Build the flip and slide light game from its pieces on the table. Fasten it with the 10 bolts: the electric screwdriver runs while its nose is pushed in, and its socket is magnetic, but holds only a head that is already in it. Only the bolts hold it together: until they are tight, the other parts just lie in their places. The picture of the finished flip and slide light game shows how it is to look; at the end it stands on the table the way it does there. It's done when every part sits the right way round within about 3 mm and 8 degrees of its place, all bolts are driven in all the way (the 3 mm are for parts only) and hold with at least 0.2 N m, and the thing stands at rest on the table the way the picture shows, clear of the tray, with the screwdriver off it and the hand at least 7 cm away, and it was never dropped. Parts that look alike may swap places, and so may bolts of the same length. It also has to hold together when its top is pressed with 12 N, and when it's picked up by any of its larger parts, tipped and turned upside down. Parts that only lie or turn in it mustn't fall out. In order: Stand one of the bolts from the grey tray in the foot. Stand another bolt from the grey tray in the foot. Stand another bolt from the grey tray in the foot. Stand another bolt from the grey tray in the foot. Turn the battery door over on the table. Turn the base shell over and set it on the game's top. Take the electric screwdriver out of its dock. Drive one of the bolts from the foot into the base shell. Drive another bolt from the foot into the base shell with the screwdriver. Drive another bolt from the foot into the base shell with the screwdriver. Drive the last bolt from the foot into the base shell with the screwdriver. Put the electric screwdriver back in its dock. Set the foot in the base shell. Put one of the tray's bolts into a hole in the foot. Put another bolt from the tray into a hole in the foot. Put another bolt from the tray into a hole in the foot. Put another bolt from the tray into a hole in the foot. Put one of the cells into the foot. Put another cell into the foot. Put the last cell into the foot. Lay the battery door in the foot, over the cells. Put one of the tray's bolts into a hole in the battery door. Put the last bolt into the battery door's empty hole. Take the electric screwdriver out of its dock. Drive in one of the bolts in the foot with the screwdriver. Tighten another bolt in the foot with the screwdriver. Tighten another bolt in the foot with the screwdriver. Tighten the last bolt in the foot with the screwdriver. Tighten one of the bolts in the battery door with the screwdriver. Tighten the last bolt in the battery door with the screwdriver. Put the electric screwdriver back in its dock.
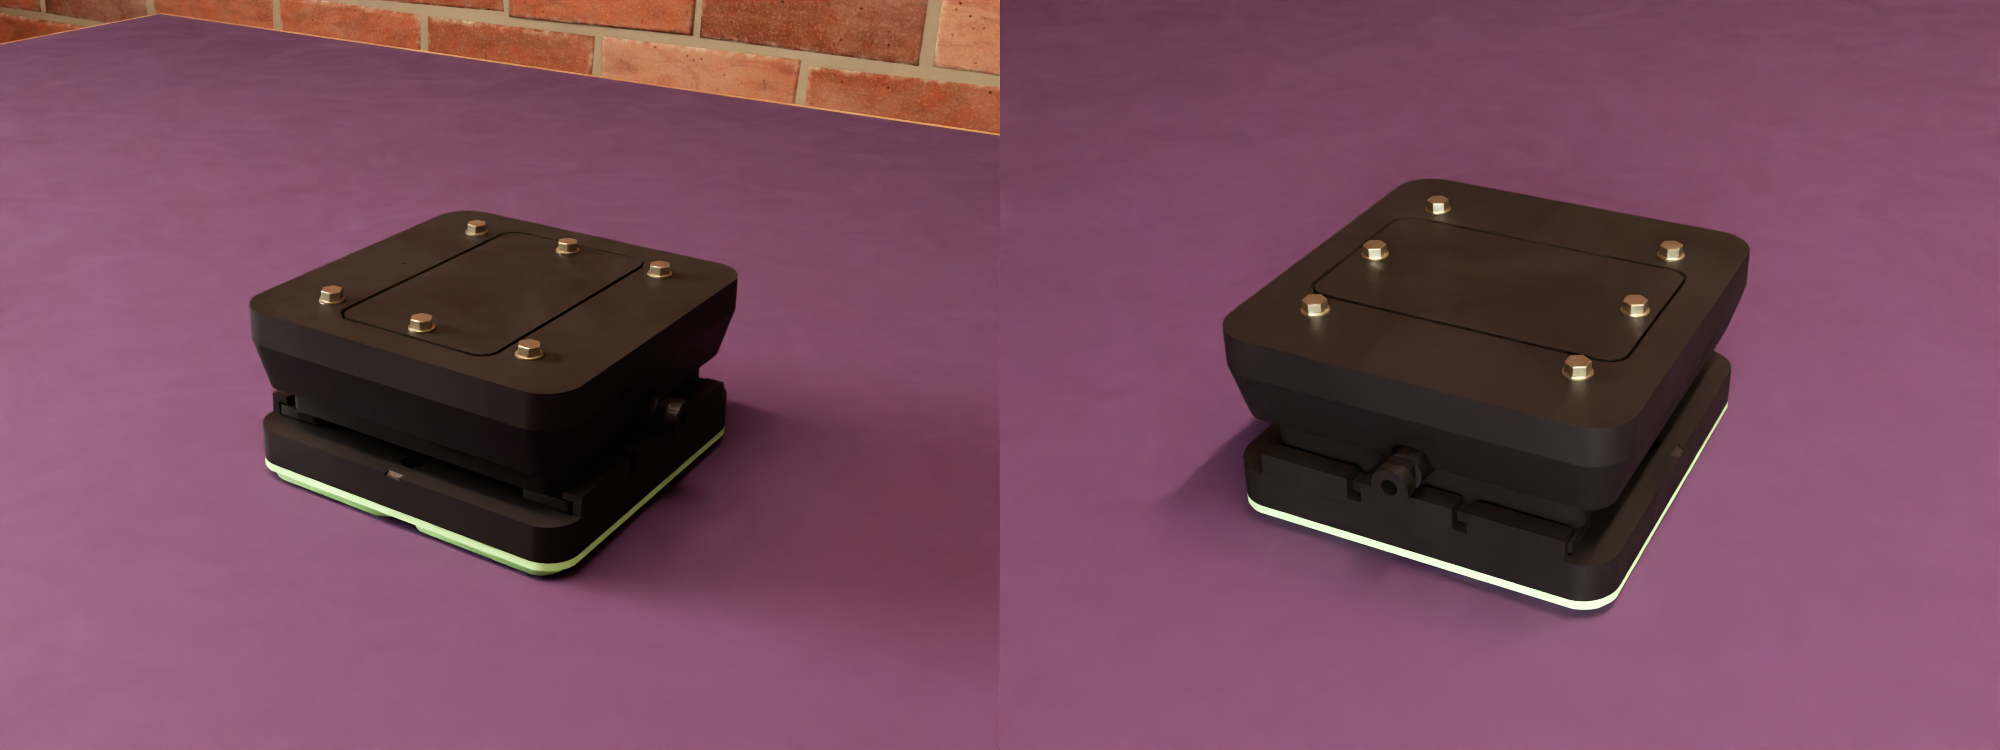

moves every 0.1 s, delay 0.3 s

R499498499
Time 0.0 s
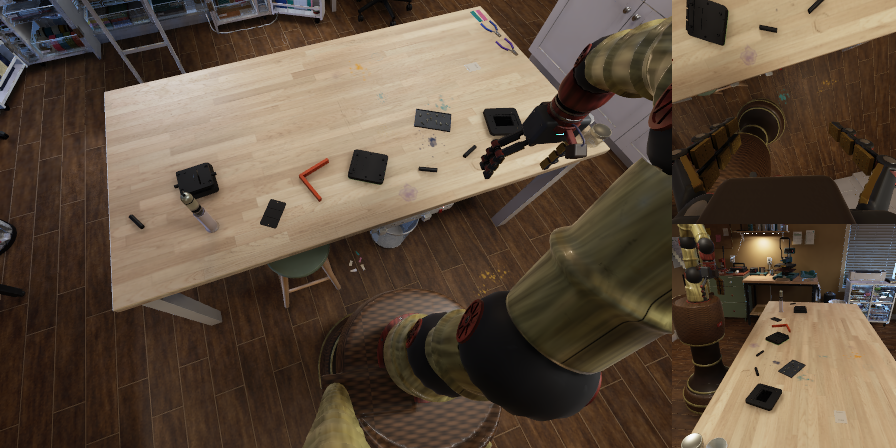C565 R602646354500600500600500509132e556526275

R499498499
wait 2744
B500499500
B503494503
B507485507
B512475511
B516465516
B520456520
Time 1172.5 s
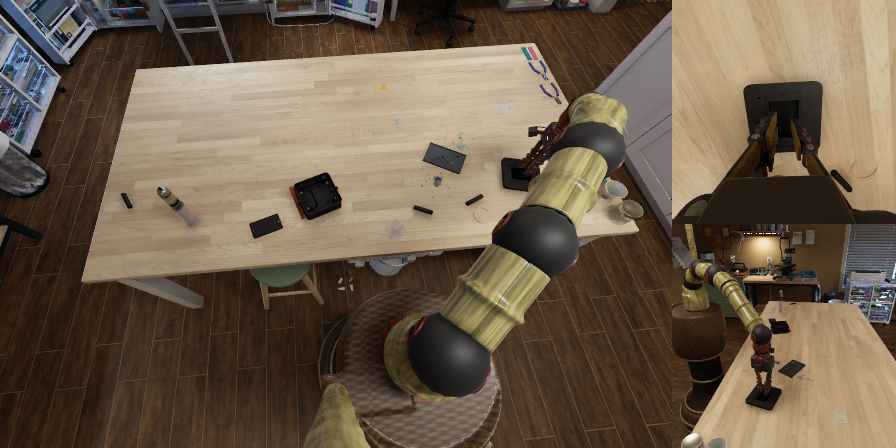C565 R669722408500600498483498402022e609607334

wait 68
R498499499
R498502498
R498504498
R498504498
R498503498
R498502498
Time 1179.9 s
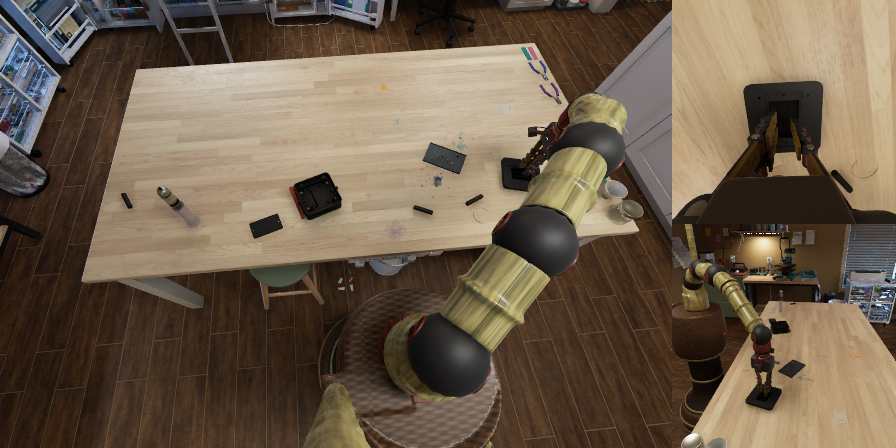C565 R669723408500600498483498402022e609608334

R499501498501499500500
R499500499
R499500499
hold
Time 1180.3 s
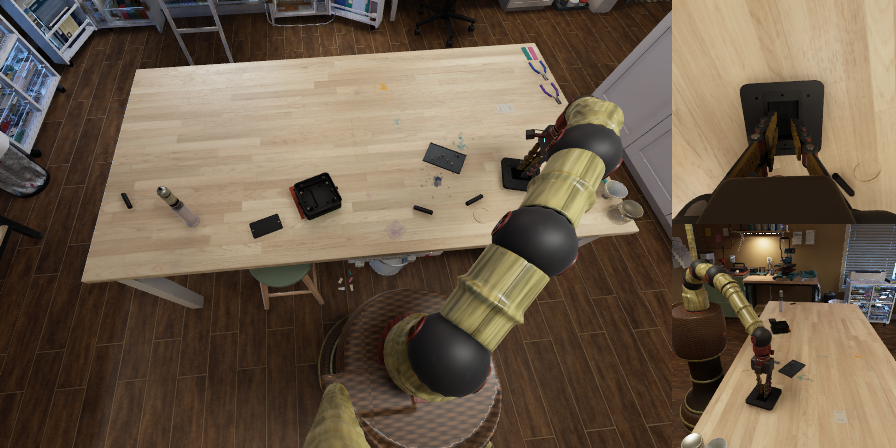C565 R669725408500600498483498402022e609609334

hold
hold
R499498498
hold
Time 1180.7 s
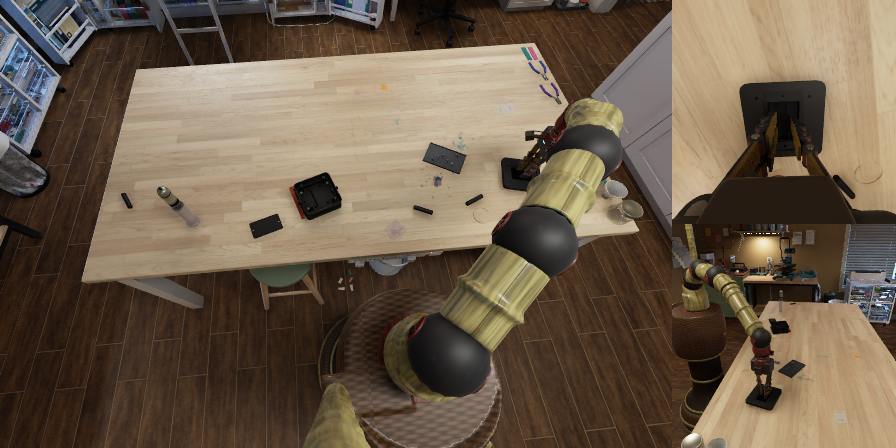C565 R669726408500600499484499401022e609609334

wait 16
R498499499
R498500499500501499500
R498502499
R499503499
R499503499
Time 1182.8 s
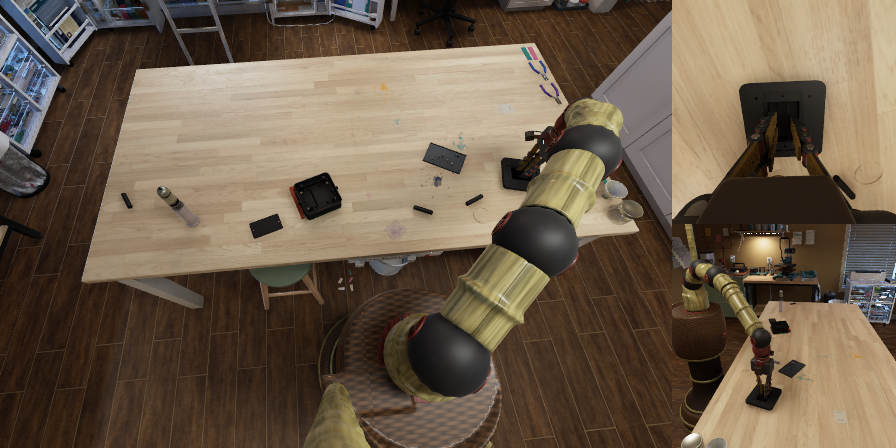C565 R668726408500600499483499401022e609609334

R500503499
R499503499
R499503498
R499502499
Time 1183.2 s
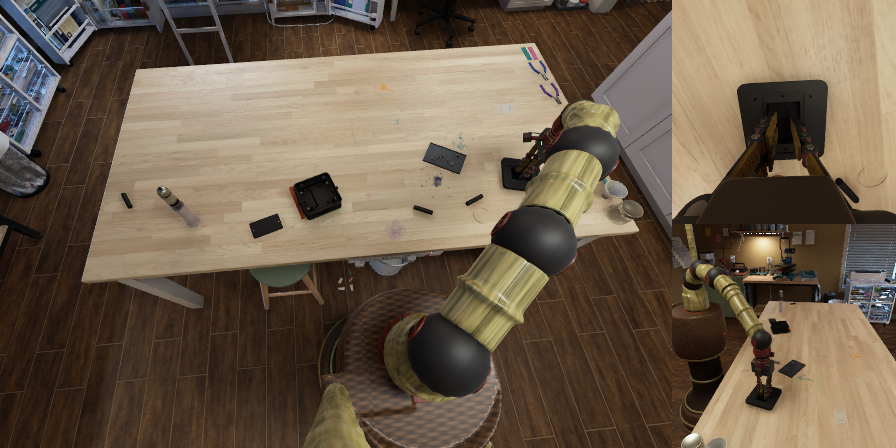C565 R668728408501600499483499402022e609611335

R499502499
R499501499
hold
R499498499500500500488
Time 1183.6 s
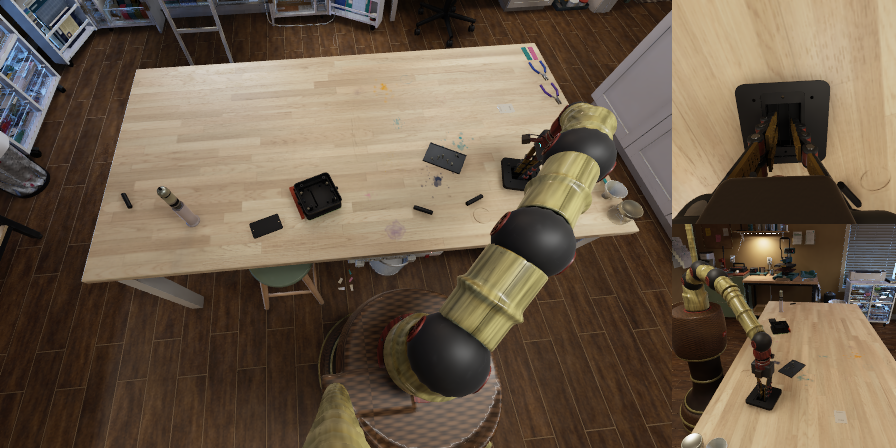C565 R669730408501600499483499402022e609612335

hold
hold
hold
hold
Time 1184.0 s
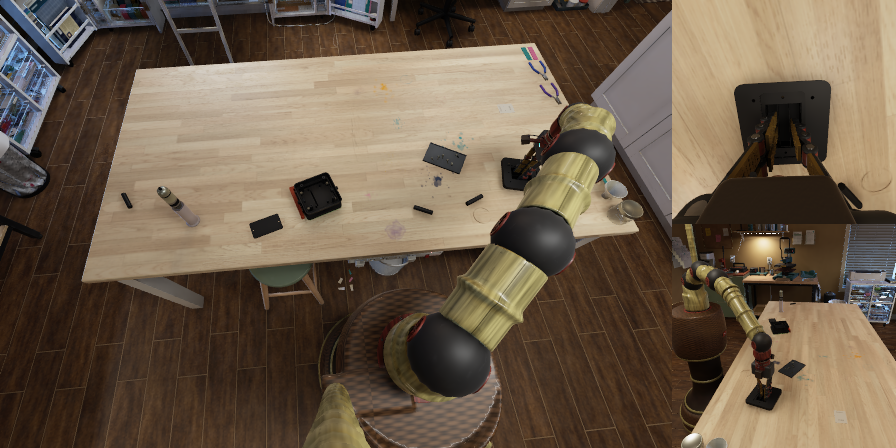C565 R669731408501600499483499401022e610612335

hold
hold
hold
hold
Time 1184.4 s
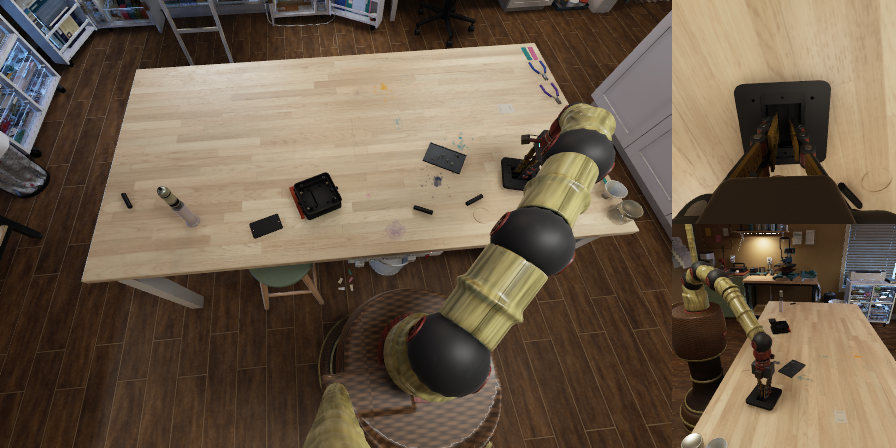C565 R669731408501600499483499401017e610613335

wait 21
R499497498
R499493498
R498486499
R495474499500499500500
R490464498500497500500
R477461496500493500500
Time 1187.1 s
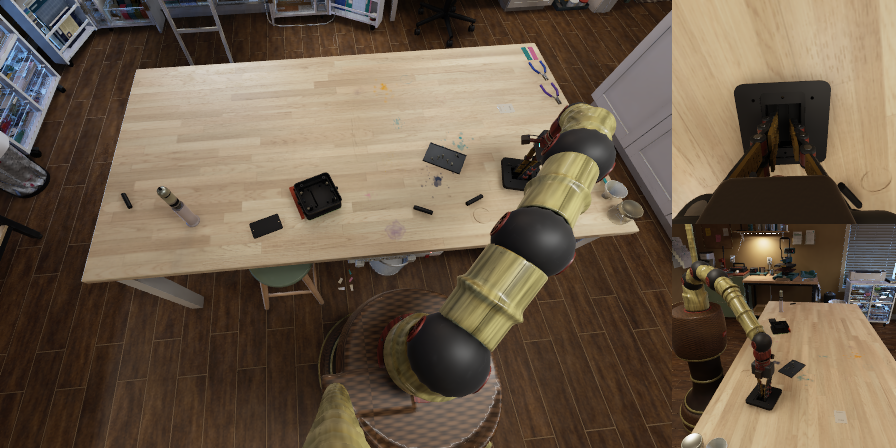C565 R668730408501600499483499401017e609611335

R463463495500488500500
R452471494499485500500
R447478493499483500500
R445487493499483501500
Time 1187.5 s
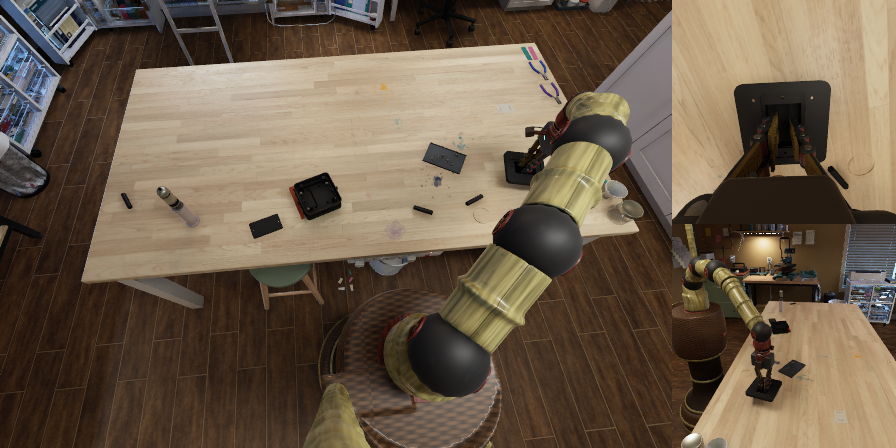C565 R662717407501600499490500401017e603595333

R446491493499483501500
R445495493499482501500
R444497494500482501500
R443499493500482501500
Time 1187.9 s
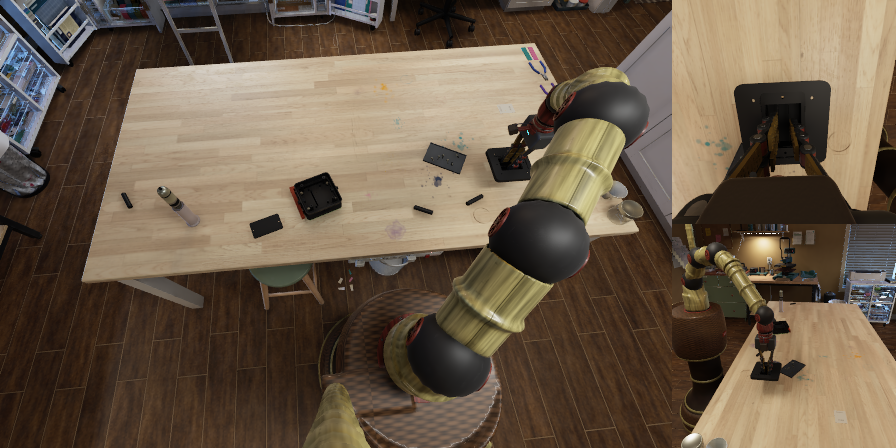C565 R644710405502600499510499401017e595583331

R444498492500482501500
R444498492500482501500
R444497493499483501500
R445497494499483500500
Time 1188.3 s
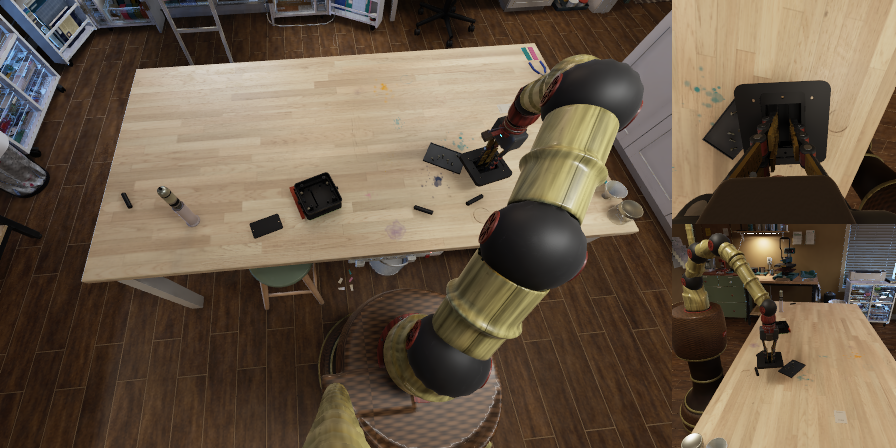C565 R619709403501600499538499408017e581572330

R445496494500482500500
R445496494500482501500
R444496494500482501500
R445497494500483501500
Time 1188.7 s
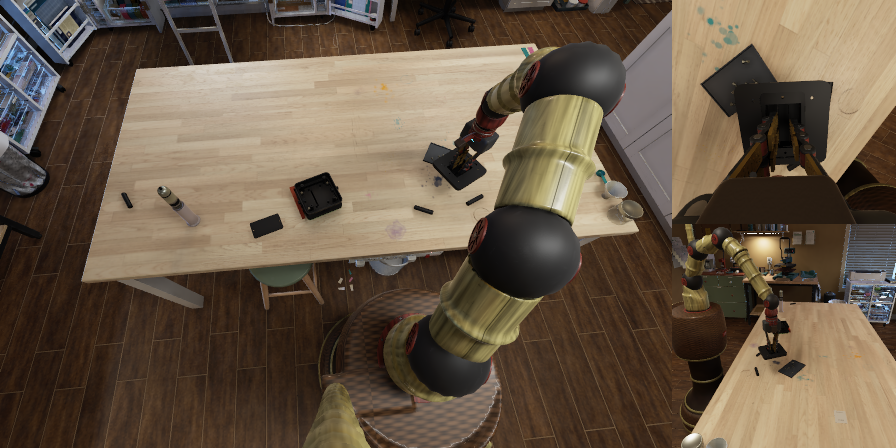C565 R599709401502600499557498418017e572567329

R445498493500483501500
R445498492499482501500
R444498492499482500500
R443498492500482501500
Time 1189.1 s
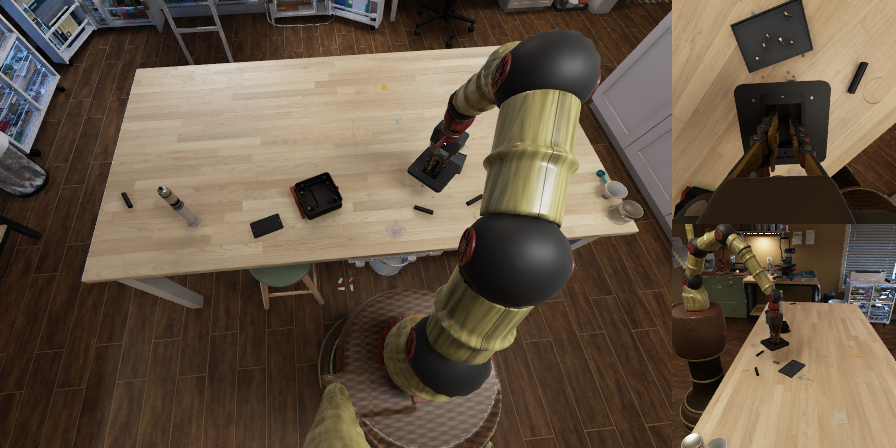C565 R575708398502600500578499438017e558562327

R443499492500482501500
R444499492500483501500
R445499493500483501500
R446499493500482501500
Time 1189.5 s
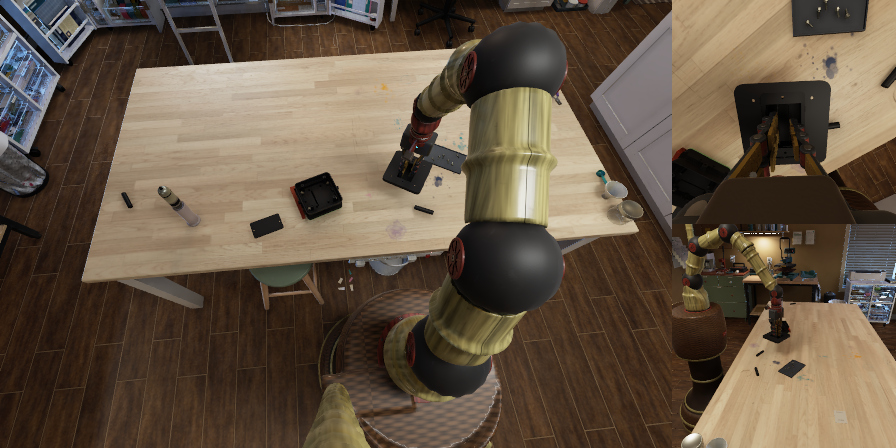C565 R555708396502600500590498457017e549560326

R446499493500482501500
R447498492500482501500
R447497491500483501500
R446497491500483501500
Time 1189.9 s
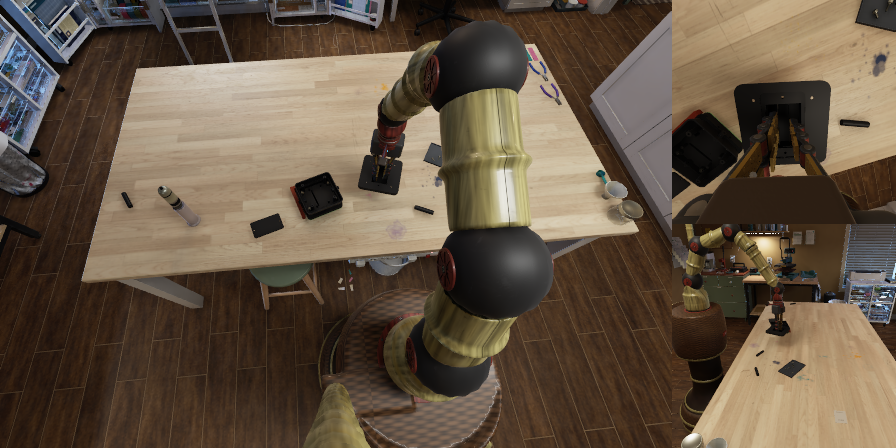C565 R532709393502600500598498481017e537559325

R445499493500482501500
R445500493499482501500
R446501493499483501500
R450501494500484501500
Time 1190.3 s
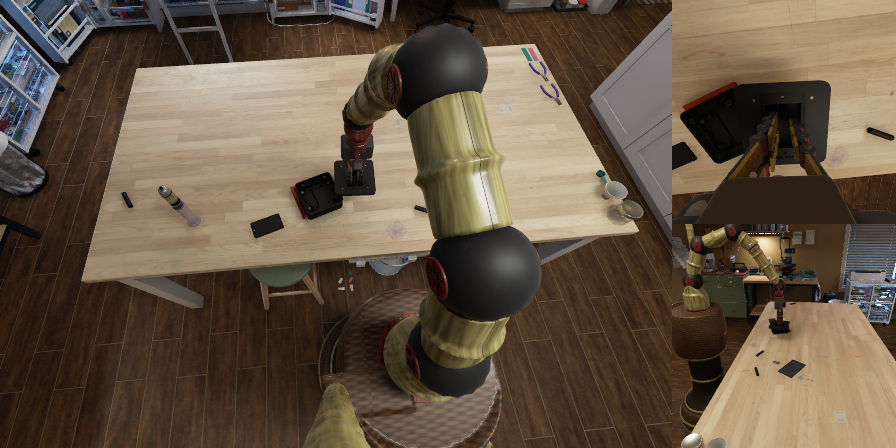C565 R507708390502600500600498509017e523559323

R458502495500486501500
R475502498500491501500
R491502499
R500502500
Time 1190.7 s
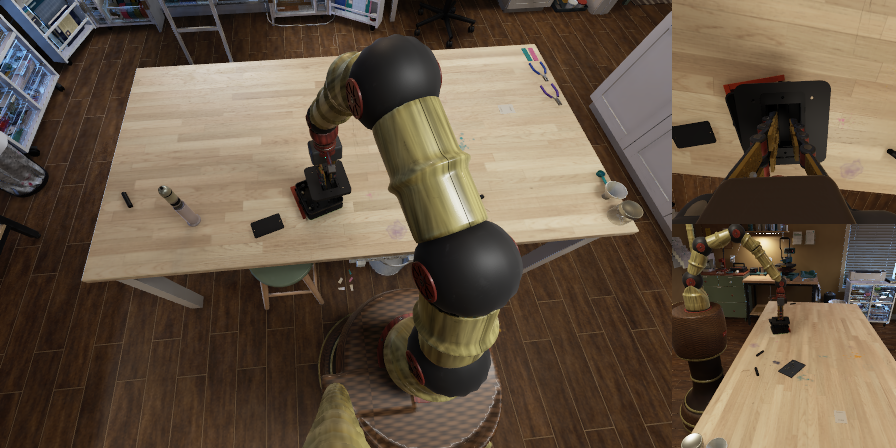C565 R485710387502600500594498533017e512562323

R501502500501500501500
R500501500
R500501500
R500499500
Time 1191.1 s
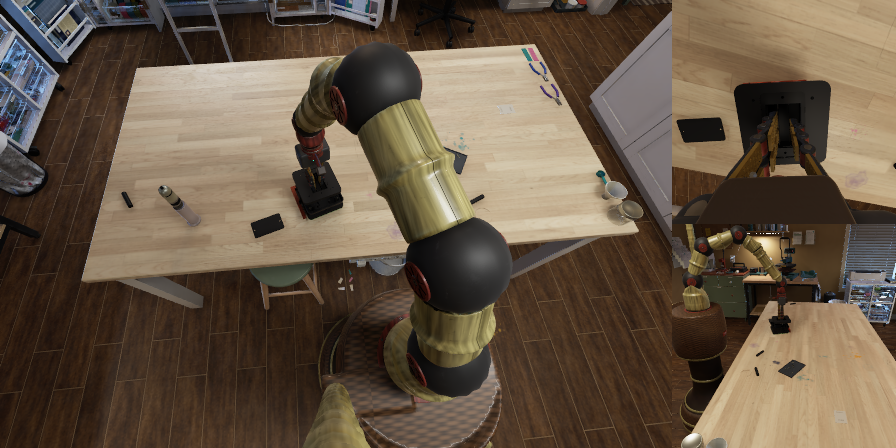C565 R481712387501600500593499538017e511564323

hold
hold
hold
hold
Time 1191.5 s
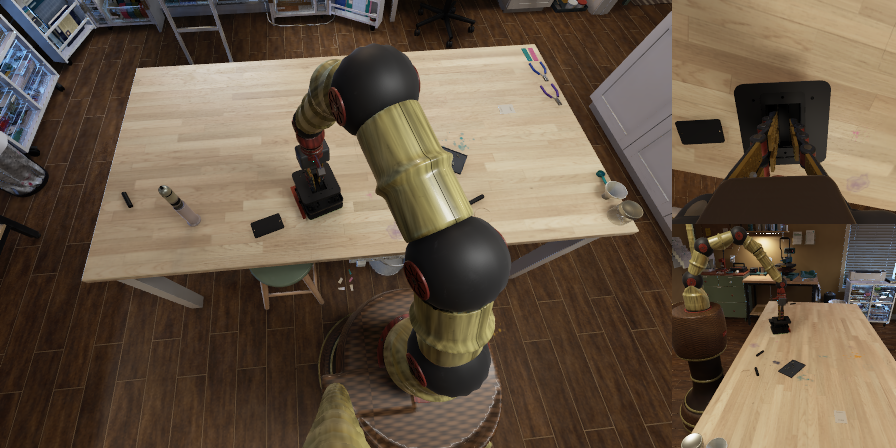C565 R481713387501600500592499538017e510564324

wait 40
R501499499500499500500
R502502499500498500500
R503504499500498500500
R503505499500498500500
R503503499
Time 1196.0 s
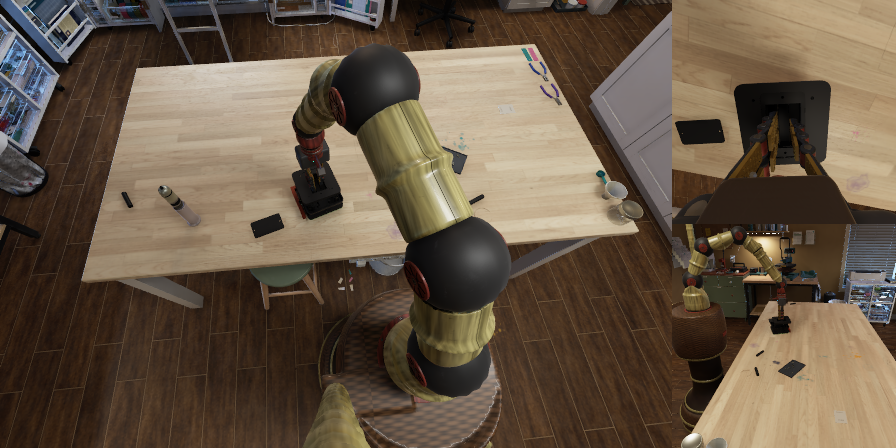C565 R480713387501600500592499538017e510564324

hold
hold
hold
hold
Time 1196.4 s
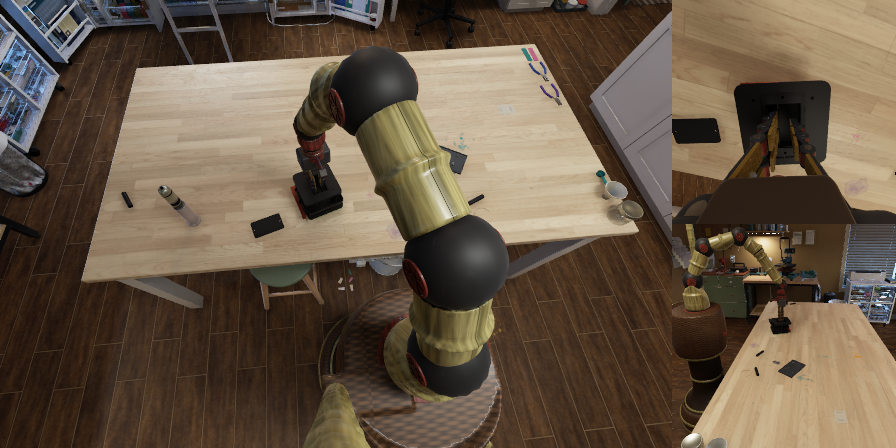C565 R481715387501600500591499541017e510566325

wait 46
R501498498
R502499497
R502500495
R503500495
R502499495
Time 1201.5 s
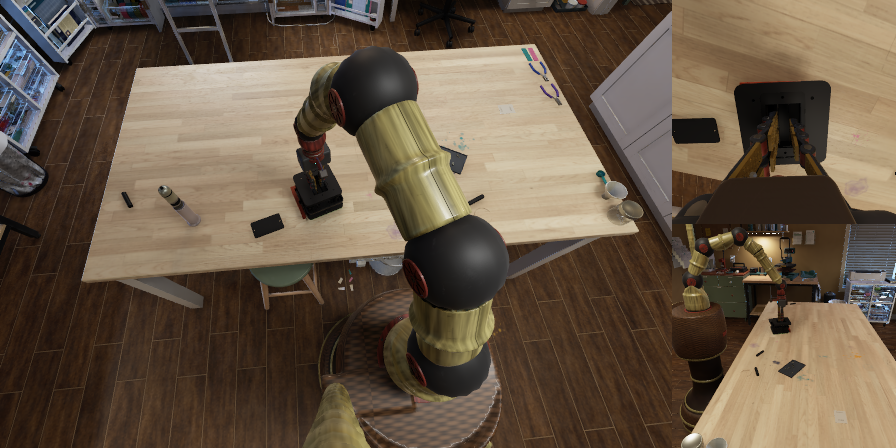C565 R481715387501600500591499541017e510566325

R502499495
R502500495
R503501494
R503501495
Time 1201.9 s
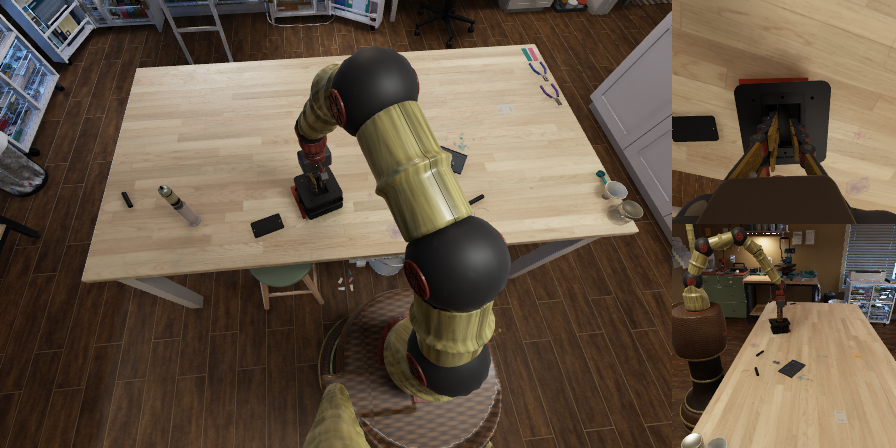C565 R482716385501600500591499541017e510565324

R502501497
R501502499
R501504500
R501504499
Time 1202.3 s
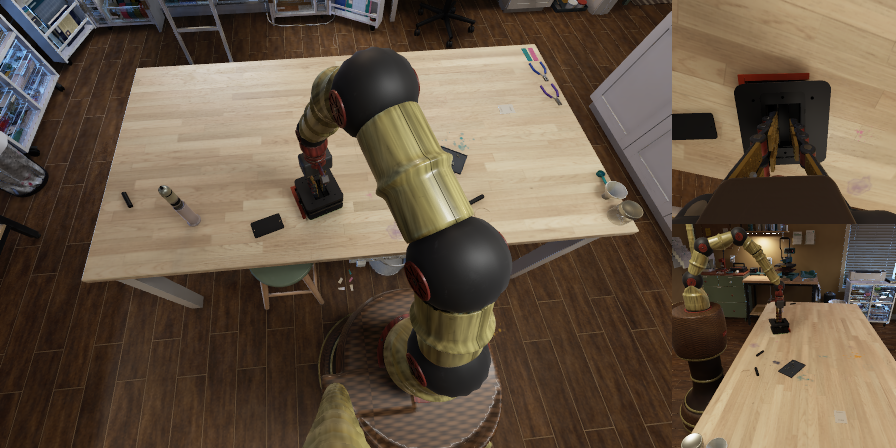C565 R483717384501600500591499541017e510566324

hold
R501500499
R501499499
R501500499
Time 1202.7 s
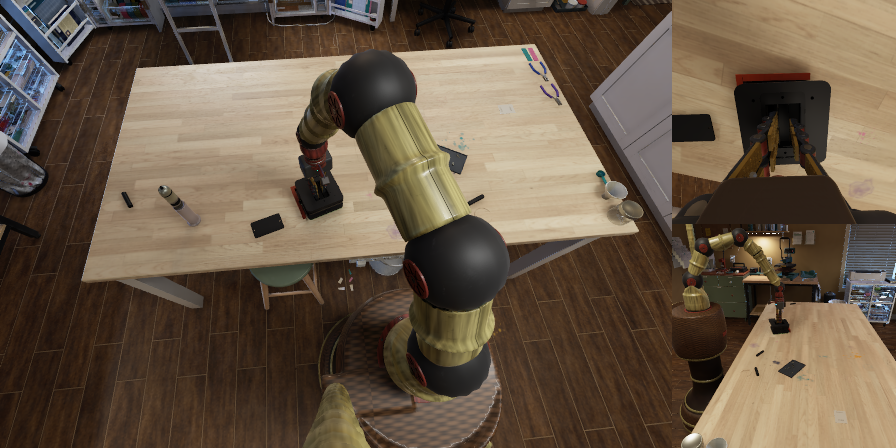C565 R483719384501600500591499541017e510567325

R501500499
R501498499
hold
hold
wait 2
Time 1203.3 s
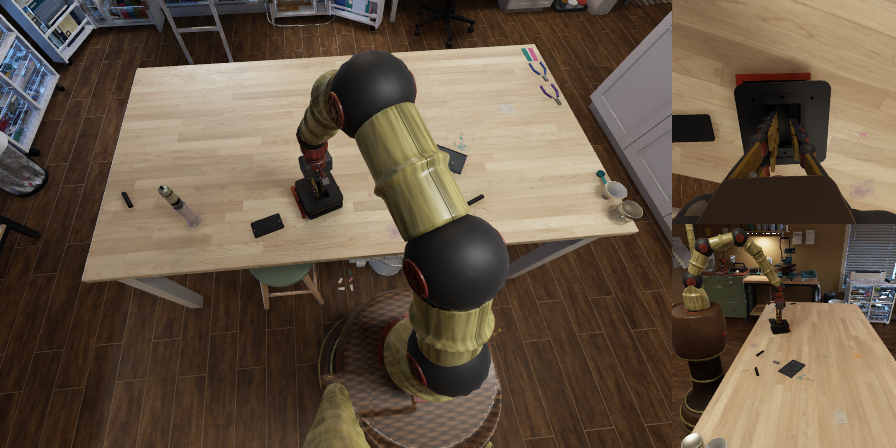C565 R483720384501600500591499541017e510567325

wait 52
R501498499500499500515
R501498499500499500504
hold
hold
hold
hold
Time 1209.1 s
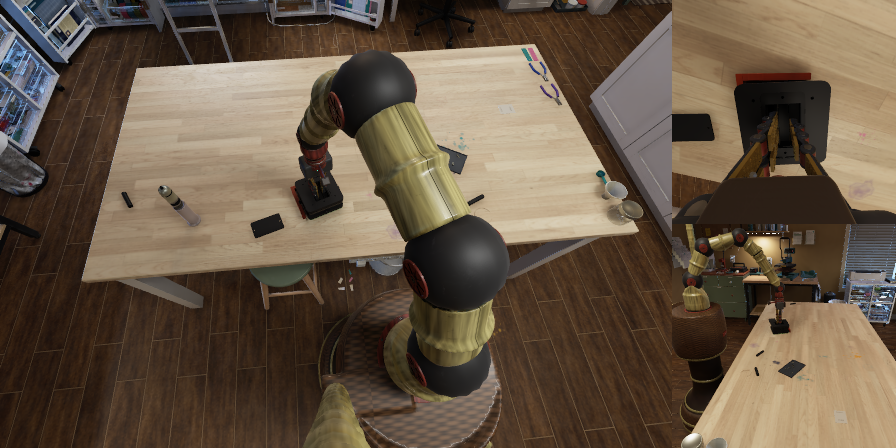C565 R483720384501600500591499542022e510567325

hold
hold
hold
hold
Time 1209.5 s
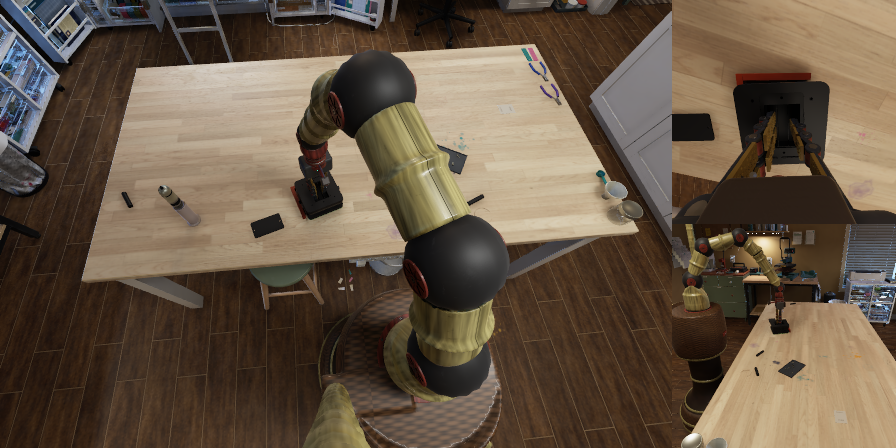C565 R483720384501600500591499542022e510567325

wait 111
R501497499
R501492499
R504486500
R511479504
R523479508501500499492
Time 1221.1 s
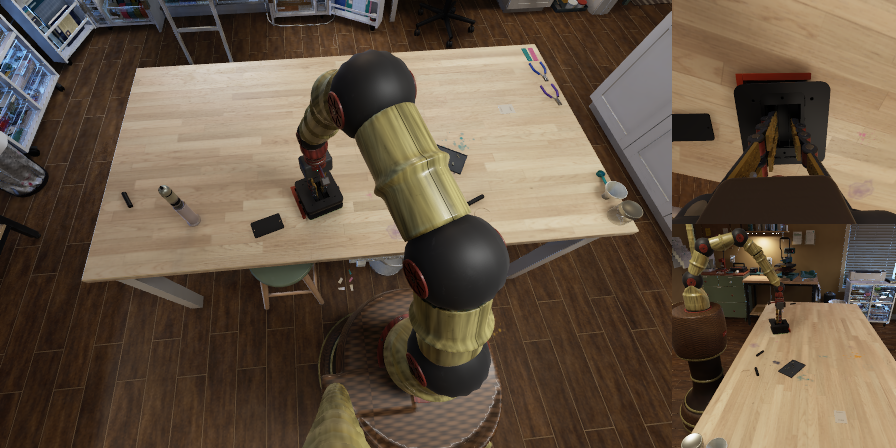C565 R483719384501600500591499542021e510567325

R537485514501499499500
R547492518500498499500
R551496520500498499500
R551497520501498498500
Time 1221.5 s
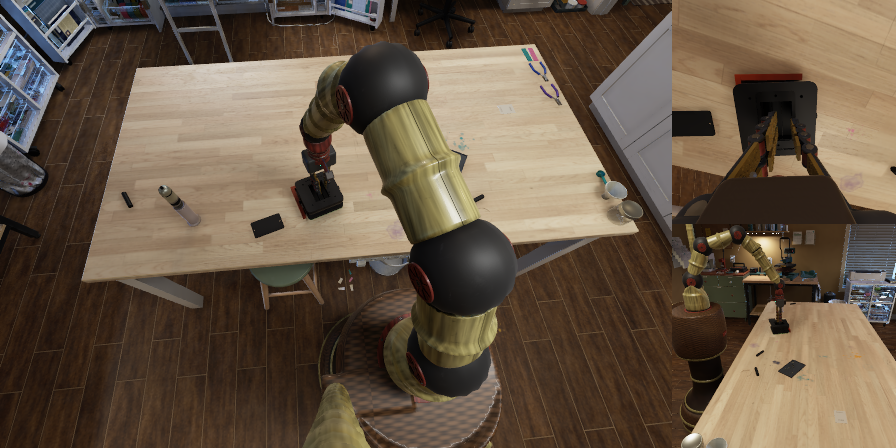C565 R489712386502600501591498542021e516562323

R549497519501498498500
R549497520501498498500
R550498521501498498500
R551498521501497498500
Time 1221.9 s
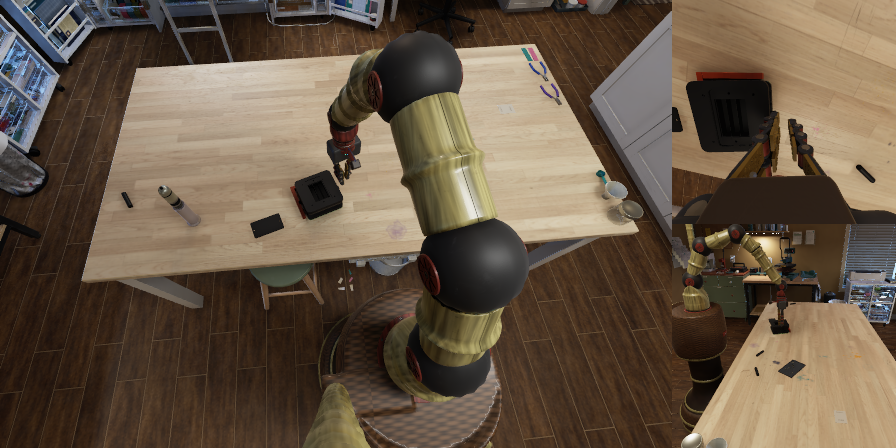C565 R509711394503600501590497544013e526562327

R552499520501498498500
R552499519501498498500
R552501519501498498500
R551500520501498498500
